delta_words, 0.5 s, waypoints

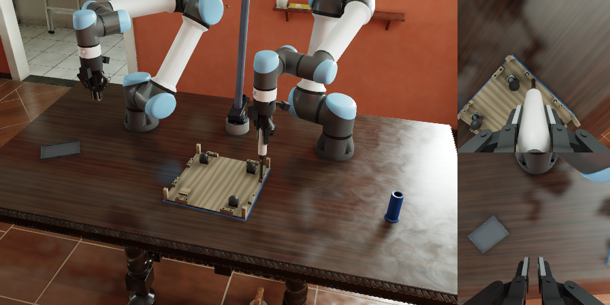R -479 800 1563, -1 100 0, 94 0 -34, 11. L 121 869 1384, 1 100 0, 43 -1 -90, 30. Camera 1075, 0 56 83, 100 -1 0

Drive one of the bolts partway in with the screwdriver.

L down 1 tipleft 1 close 30
